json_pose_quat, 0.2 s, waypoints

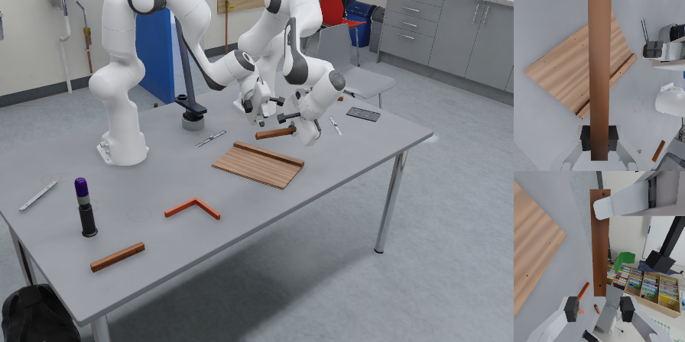R 462 -9 222, 81 -30 -51, 47 -17 86, 46. L 551 57 195, -53 -8 -84, -82 29 49, 16. Camera 1582 -1088 986, -61 58 -54, 67 74 4
{"right": {"position": [0.462, -0.009, 0.222], "rotation": [0.408, 0.711, 0.497, 0.284], "gripper": 0.046}, "left": {"position": [0.551, 0.057, 0.195], "rotation": [0.247, 0.579, -0.765, -0.136], "gripper": 0.016}}

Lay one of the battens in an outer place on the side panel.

{"right": {"position": [0.464, -0.010, 0.221], "rotation": [0.408, 0.708, 0.498, 0.290]}, "left": {"gripper": 0.000}}
